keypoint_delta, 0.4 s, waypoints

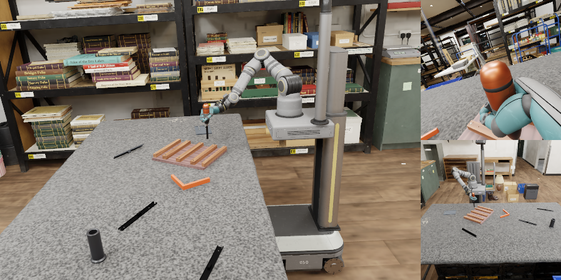R -68 565 1745, -30 43 -85, -95 -3 32, 0, tips 13 31 101, 17 38 104, 3 35 101. Base. Camera 743, -2 36 93, 100 6 0

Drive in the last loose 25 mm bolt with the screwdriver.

R515500485531499493529499488t503514495i498481489m501499499
